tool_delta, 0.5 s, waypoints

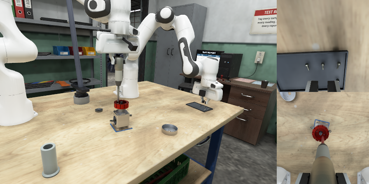R -81 74 712, 0 100 0, -75 0 -66, 37. L 455 341 1009, 0 100 0, 52 0 -86, 14. Camera 389, 1 28 96, 100 -5 0

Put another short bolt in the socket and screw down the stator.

R499500509500500500463 L500500500
